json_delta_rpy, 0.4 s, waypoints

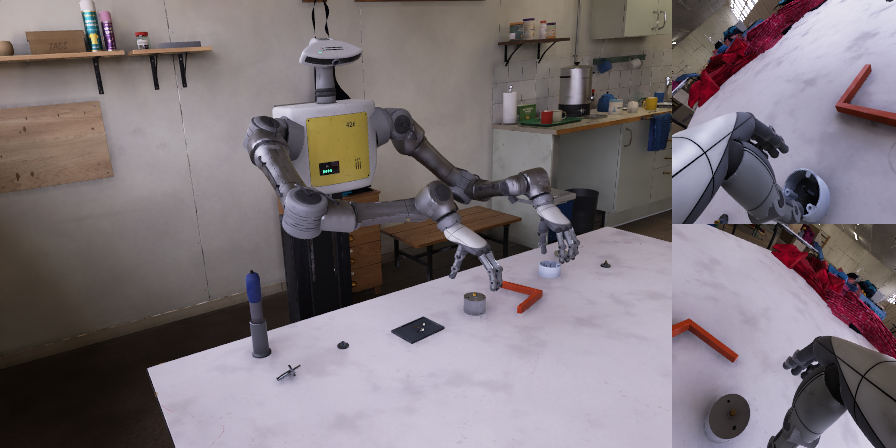R 629 107 875, 1 0 -100, 94 34 1, 104, tips 9 -10 133, 25 112 135, 6 113 135, -11 113 131. L 552 486 832, 0 -1 -100, -100 9 0, 68, tips 12 -13 135, 25 -96 137, 6 -99 136, -11 -102 131. Base. Camera 1575 -759 1427, -85 43 -29, 47 88 -7

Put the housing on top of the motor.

{"right": {"position": {"x": 0.2, "y": 0.4, "z": -0.3}, "thumb": {"thumb_x": 0.0, "thumb_y": 0.1, "thumb_z": 0.0}, "index": {"index_x": 0.1, "index_y": -0.1, "index_z": 0.0}, "middle": {"middle_x": 0.1, "middle_y": -0.1, "middle_z": 0.0}, "ring": {"ring_x": 0.0, "ring_y": -0.2, "ring_z": 0.1}}, "left": {"position": {"x": -6.1, "y": -5.6, "z": -10.1}, "rotation": {"roll": 0.4, "pitch": 0.2, "yaw": 8.6}, "grip": 0.81, "thumb": {"thumb_x": -1.7, "thumb_y": 12.5, "thumb_z": -1.1}, "index": {"index_x": 0.0, "index_y": -4.9, "index_z": -1.3}, "middle": {"middle_x": 0.0, "middle_y": -2.3, "middle_z": 0.0}}, "base": {"forward": -0.2, "left": 0.1, "turn_left": 0.0}}
